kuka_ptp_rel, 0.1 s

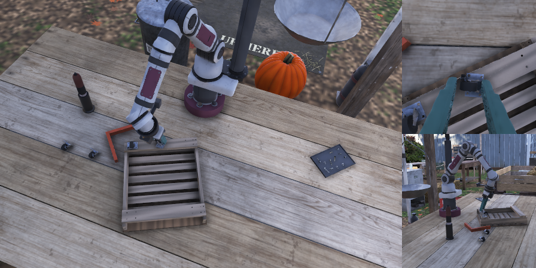R joints 12 34 107 -22 69 -25, 298 -73 94, -35 3 -94, 7 100 0, 33. Camera 806 200 986, -54 -13 -83, -33 94 7

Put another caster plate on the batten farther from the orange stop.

PTP_REL {A1 0.06, A2 0.09, A3 -0.08, A4 -0.04, A5 0.05, A6 -0.04}
GRIP(0.2)
